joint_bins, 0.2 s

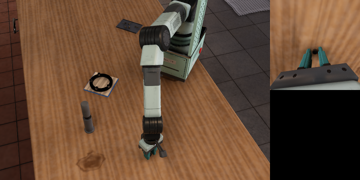R joints -89 73 22 69 -32 43 142, -109 556 775, 0 1 -100, 39 92 1, 26. Camera -339 1163 1928, 30 -59 -75, -89 -45 0

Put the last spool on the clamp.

128 128 128 128 128 128 128 25
